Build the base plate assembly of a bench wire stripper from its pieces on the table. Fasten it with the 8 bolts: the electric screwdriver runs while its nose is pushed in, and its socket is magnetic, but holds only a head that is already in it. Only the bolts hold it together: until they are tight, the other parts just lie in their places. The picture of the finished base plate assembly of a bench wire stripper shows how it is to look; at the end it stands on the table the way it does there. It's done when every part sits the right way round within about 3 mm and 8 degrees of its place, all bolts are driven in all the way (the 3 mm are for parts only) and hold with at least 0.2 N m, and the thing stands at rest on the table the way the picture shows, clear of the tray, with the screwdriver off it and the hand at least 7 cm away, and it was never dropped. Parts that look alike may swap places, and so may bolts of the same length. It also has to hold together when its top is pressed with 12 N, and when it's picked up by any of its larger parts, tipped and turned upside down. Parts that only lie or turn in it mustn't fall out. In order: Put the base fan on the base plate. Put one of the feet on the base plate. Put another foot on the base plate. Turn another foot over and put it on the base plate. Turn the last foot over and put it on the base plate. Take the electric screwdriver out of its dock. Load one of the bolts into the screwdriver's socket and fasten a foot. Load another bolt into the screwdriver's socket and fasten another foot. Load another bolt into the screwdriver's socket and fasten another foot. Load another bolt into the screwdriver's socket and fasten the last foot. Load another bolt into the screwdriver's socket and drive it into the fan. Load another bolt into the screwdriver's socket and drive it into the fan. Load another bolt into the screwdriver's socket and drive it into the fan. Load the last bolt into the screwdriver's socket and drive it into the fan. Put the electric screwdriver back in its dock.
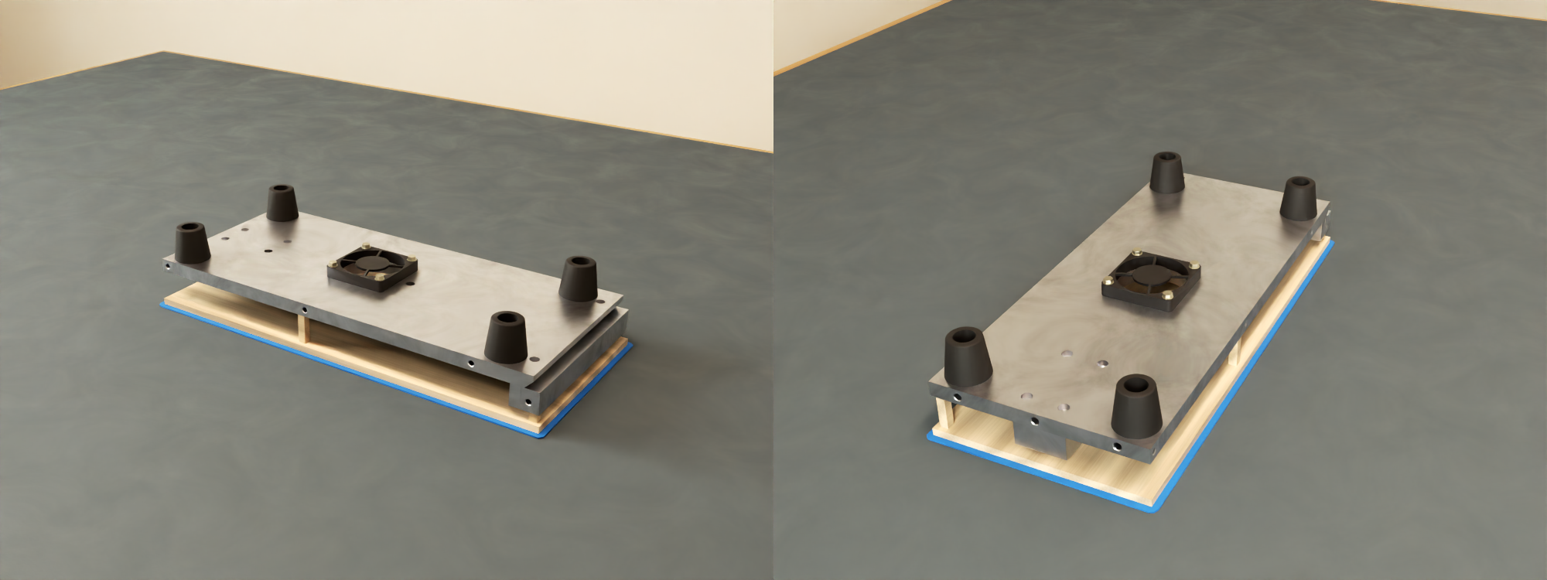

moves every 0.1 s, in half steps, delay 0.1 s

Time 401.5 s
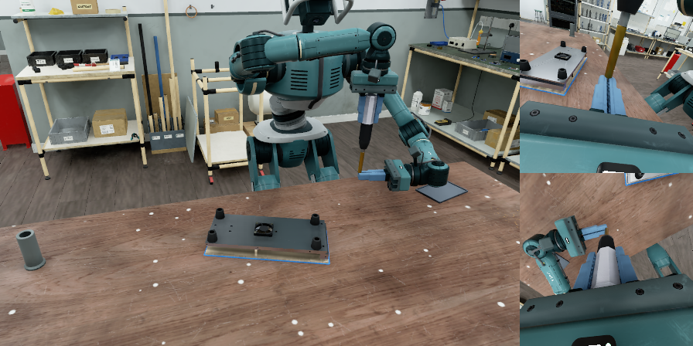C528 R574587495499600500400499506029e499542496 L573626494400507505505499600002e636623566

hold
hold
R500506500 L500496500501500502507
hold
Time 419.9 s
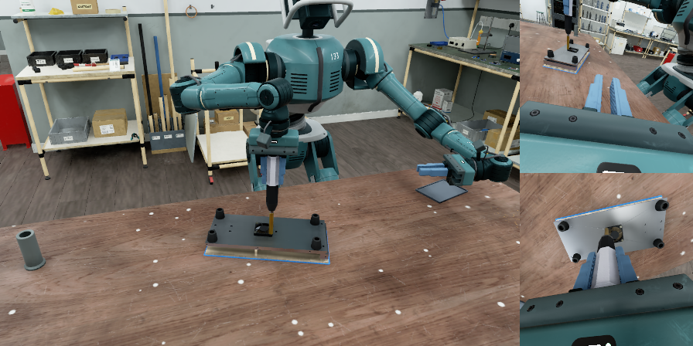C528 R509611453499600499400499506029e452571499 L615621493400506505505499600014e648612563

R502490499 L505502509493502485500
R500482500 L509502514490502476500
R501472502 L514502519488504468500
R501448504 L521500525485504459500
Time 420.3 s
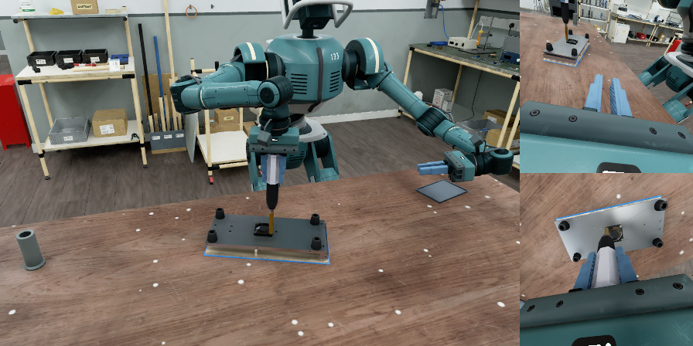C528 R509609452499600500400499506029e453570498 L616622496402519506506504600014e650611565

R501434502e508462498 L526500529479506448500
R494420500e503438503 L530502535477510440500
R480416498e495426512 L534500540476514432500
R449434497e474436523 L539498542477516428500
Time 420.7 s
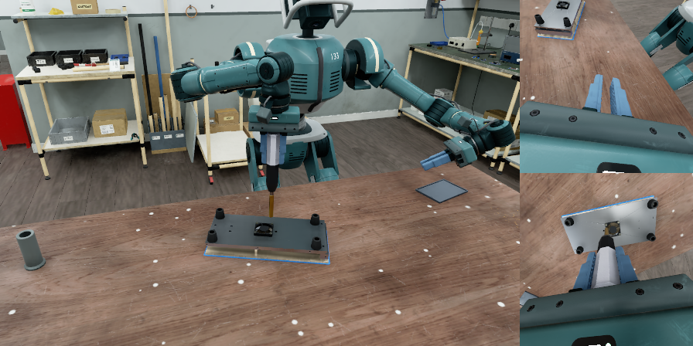C528 R509595453499600500400499506029e454563498 L621622502418556505516514598014e658605572

R420460500 L541496542479518427500
R401480500 L540494540481520428500
R398490501 L537494538485522433500e526452521
R400490496 L534494535490520442500
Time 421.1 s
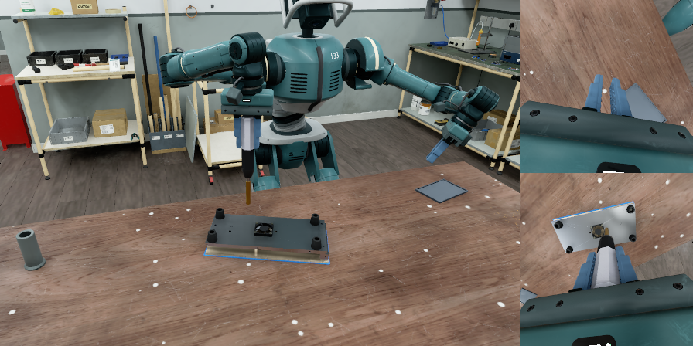C528 R492587452499600500400499506029e446555504 L629621511458591502537515592014e666596580

R402490496 L531492530494518449500e516460512
R400494496 L526494523495514459500e513462508
R399498499e462502533 L523494518496510468500
R401498500 L514496512498508480500
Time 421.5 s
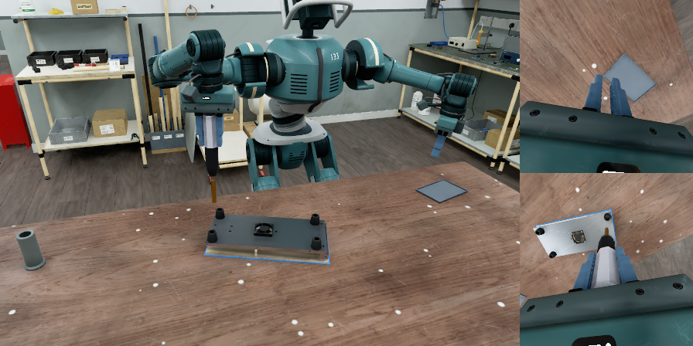C528 R471586452499600500400499506029e436557511 L635620517491600501551504586014e669587583

R402496502 L511496507498506486500e503486503
R403498504 L506500504500502494500
R399498505
R401496504
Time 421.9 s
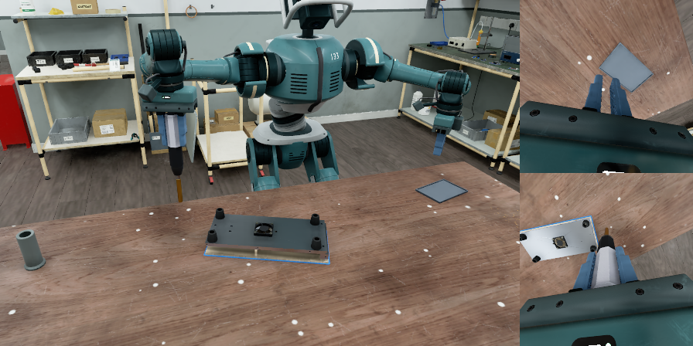C528 R450586452499600500400499506029e429558517 L637620518500600500554500584014e670584584

R402492502
R410490501
R421488502 L500500500
R442492502
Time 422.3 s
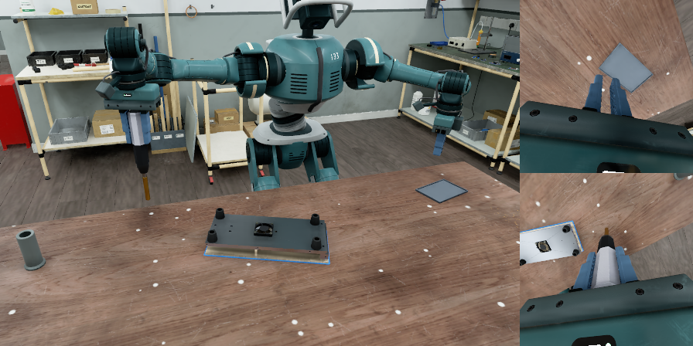C528 R429585452499600500400499506029e427559521 L637620518500600500554500584014e670584583

R464496499
R484496497
R497496499
hold
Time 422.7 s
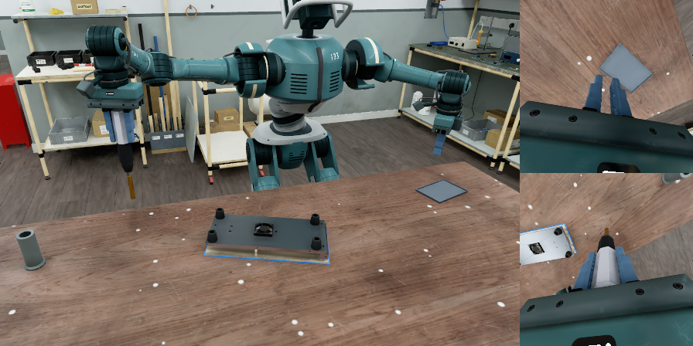C528 R423585452499600500400499506029e427558520 L636620518500600500554500584014e670584583

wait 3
B500499500
B500496500
B500491500
B500486500
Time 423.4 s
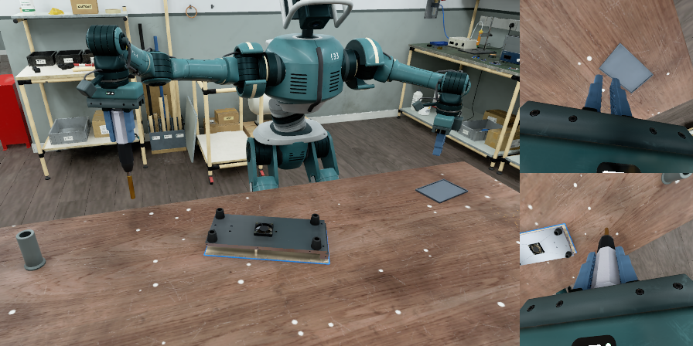C528 R422584452499600500400499506029e426558520 L636620518500600500554500584014e669584583

B500481499
B500477499
B500473500
B500470500
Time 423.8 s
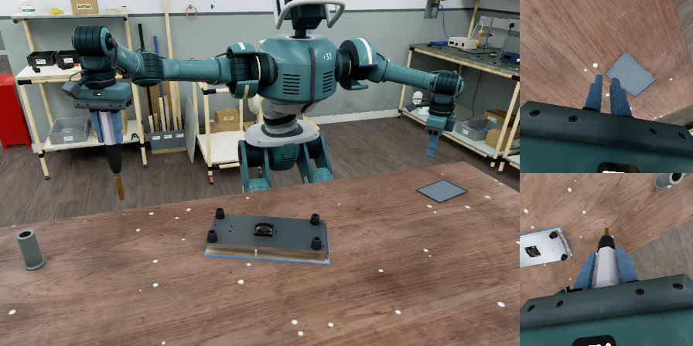C528 R416584451499600500400499506029e419558518 L630620516500600500554500584014e662584581

B500467499
B500465499
B500463499
B500462499
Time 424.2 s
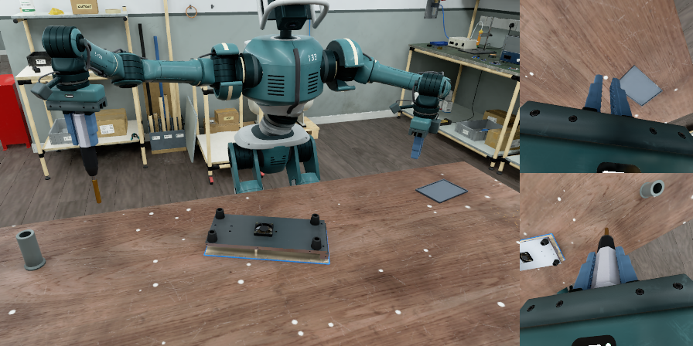C528 R402585446499600500400499507029e406558514 L616620512500600500554500584014e649584577

B500461499
B500462500
B500462500
B500464499
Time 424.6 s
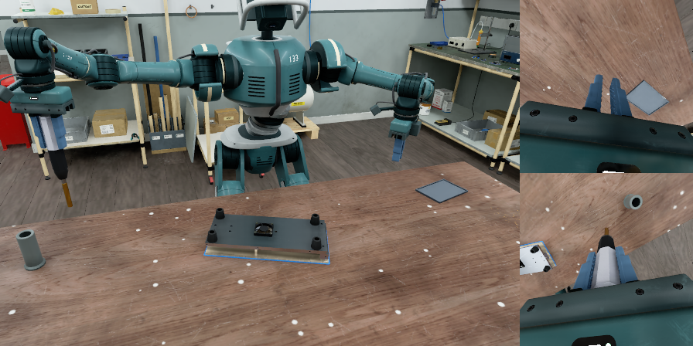C528 R386585442499600500400499507029e390558510 L600620507500600500554500584014e634584572

B499467499
B499469499
B500472499
B500476499
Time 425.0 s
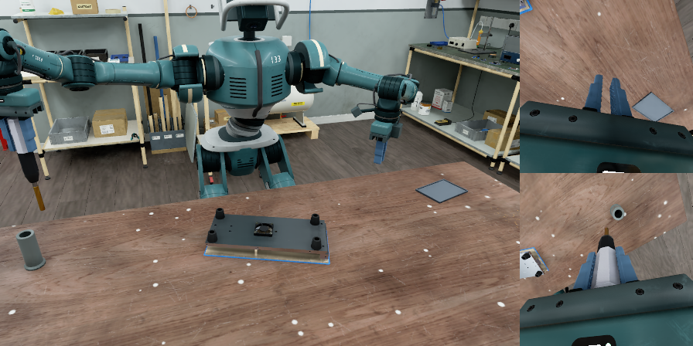C528 R371585438499600500400499507029e376558506 L586620503500600500554500584014e620584567

B500479500
B500483500
B500488500
B500494500
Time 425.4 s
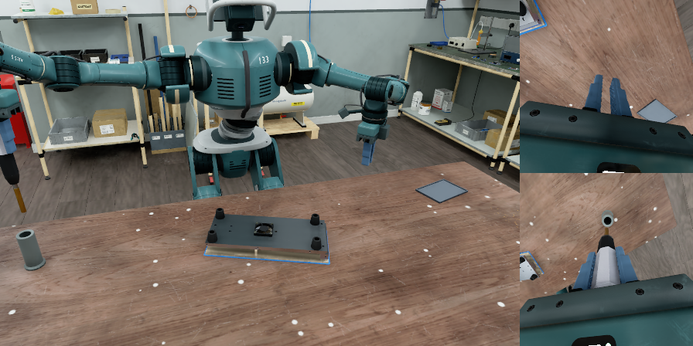C528 R362585436499600500400499507029e367558504 L577620500500600500554500584014e611584564

hold
hold
hold
hold
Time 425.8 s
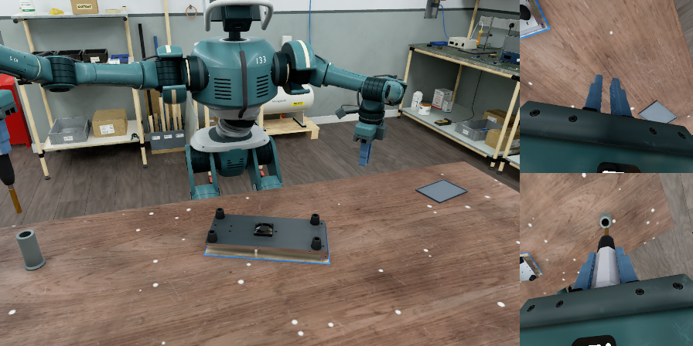C528 R361585435499600500400499507029e366558503 L575620499500600500554500584014e610584564

hold
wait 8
R501502497
R503516491
R505530488
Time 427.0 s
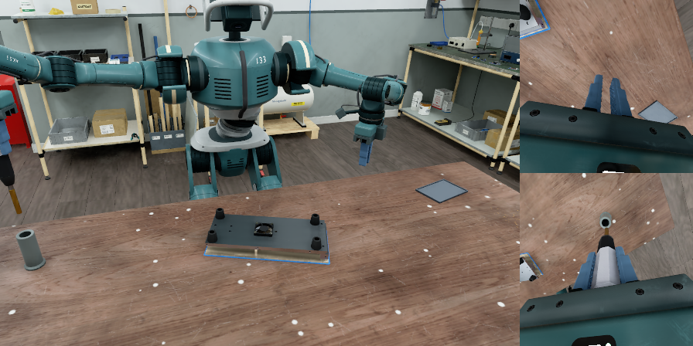C528 R361585435499600500400499507029e366558503 L575620499500600500554500584014e609584564

R503542491
R501548496
R497554497
R497556499
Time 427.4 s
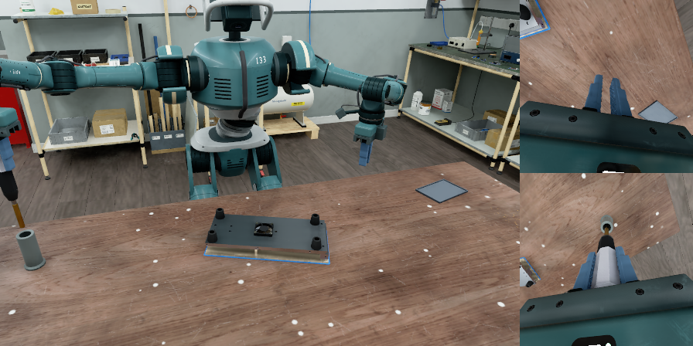C528 R362595433499600500400499507029e365561503 L575620499500600500554500584014e610584564

R500554500
R499552503
R499552503
R499550503
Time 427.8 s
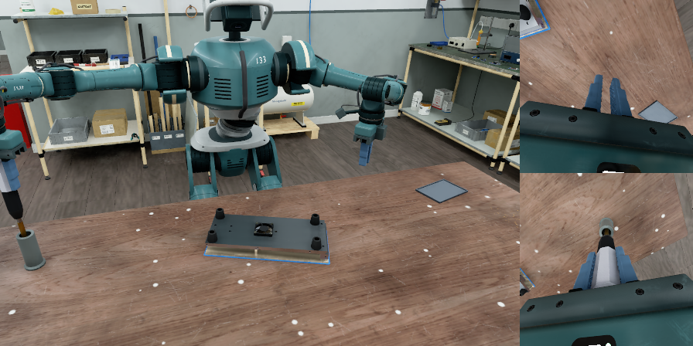C528 R361607433499600500400499507029e363565505 L575620499500600500554500584014e609584564

R499542503
R501534502
R503526501
R501518502
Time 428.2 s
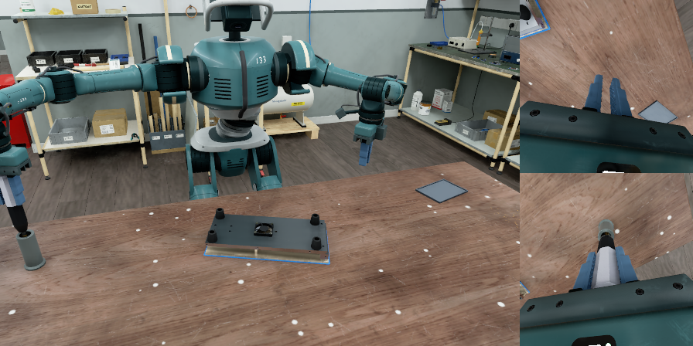C528 R361616433499600500400499507029e362567507 L575620499500600500554500584014e609584564

R501512502
R501510502
R502508499
R500504500
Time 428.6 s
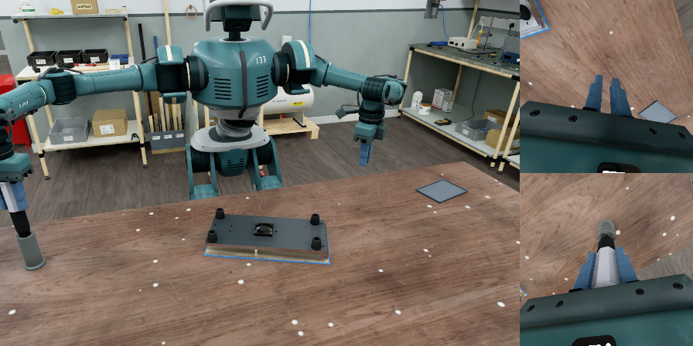C528 R361620433499600500400499507029e362568507 L575620499500600500554500584014e609584564

hold
R500498500
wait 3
R501498502
R501500502
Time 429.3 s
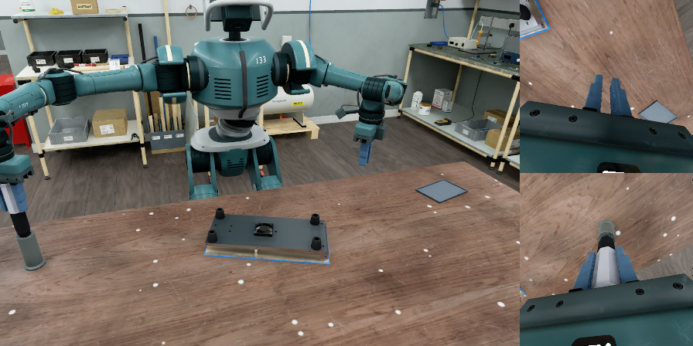C528 R361620433499600500400499507029e362568507 L575620499500600500554500584014e609584564

R501504502500500500521
hold
hold
hold
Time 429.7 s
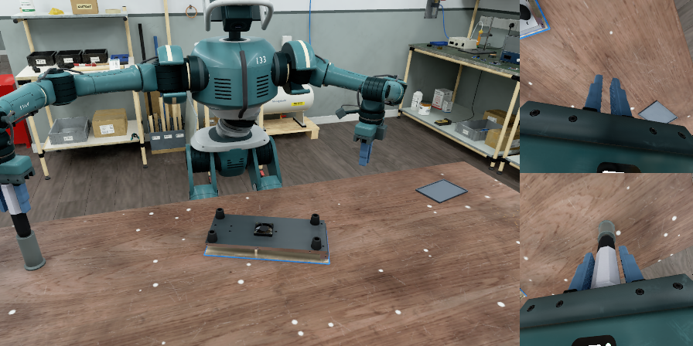C528 R362621433499600500400499507044e361569507 L575620499500600500554500584014e610584564

hold
hold
R500494500
R500472500
R502448499
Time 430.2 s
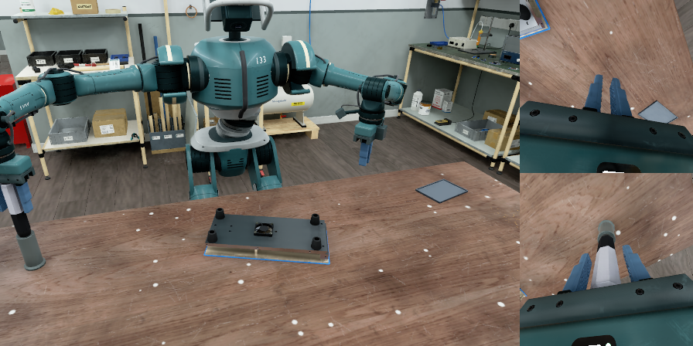C528 R361621433499600500400499507050e361568507 L575620499500600500554500584014e609584564

R503428497
R503416497
R499410498
R497414499
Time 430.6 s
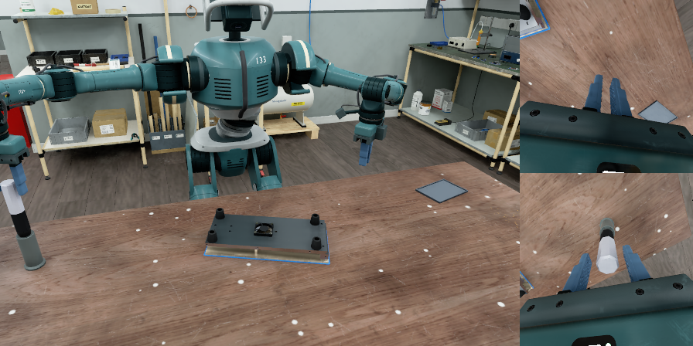C528 R362606433499600500400499507050e363565506 L575620499500600500554500584014e609584564

R498434501
R500456500e510478493
R500478500
hold
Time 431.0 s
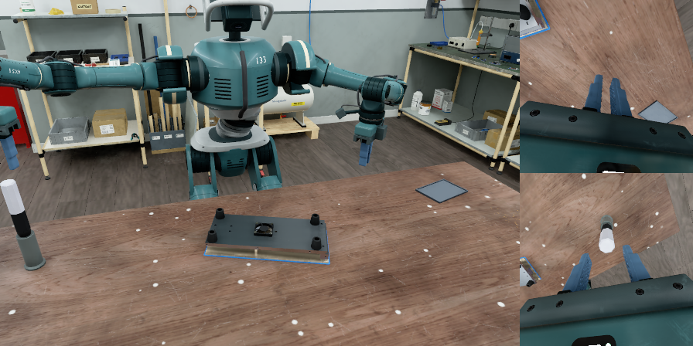C528 R362592433499600500400499507050e365561503 L575620499500600500554500584014e610584564

hold
hold
hold
hold
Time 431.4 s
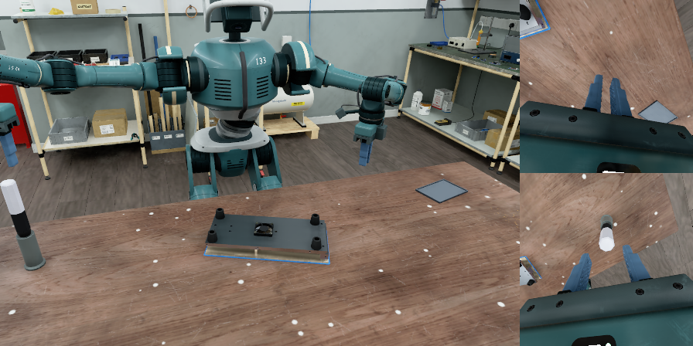C528 R362591433499600500400499507050e366560503 L575620499500600500554500584014e610585564

hold
hold
hold
hold
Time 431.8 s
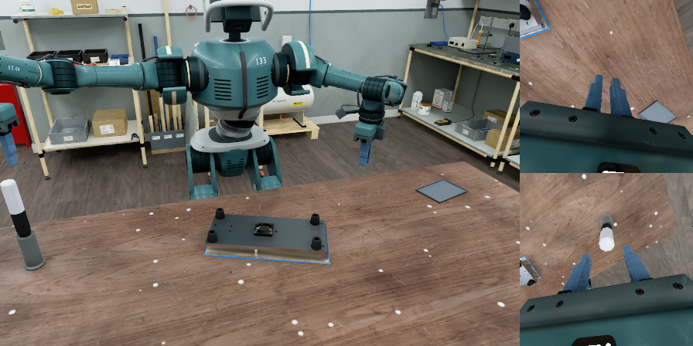C528 R362591433499600500400499507050e366560503 L575620499500600500554500584014e610585564

hold
hold
hold
hold
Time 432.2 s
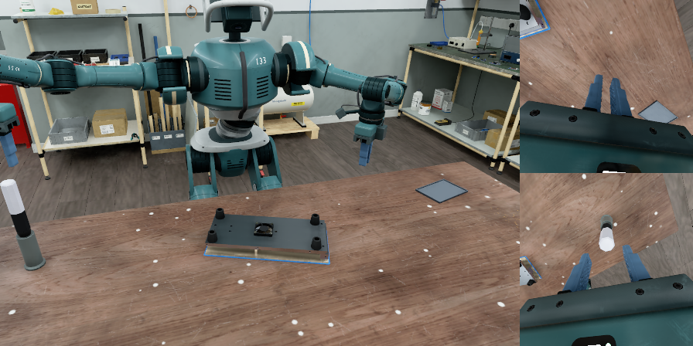C528 R362591433499600500400499507050e366560503 L575620499500600500554500584014e610585564

done
